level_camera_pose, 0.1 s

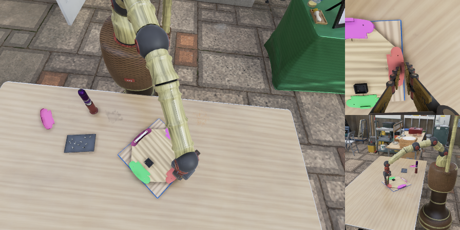R 105 909 136, 2 100 -1, 72 -2 -70, 15. Base. Camera 959, 7 89 45, 100 -8 0
R526727284502600499572498430015 B500500500

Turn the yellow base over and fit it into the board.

R522722286502600499569498427015
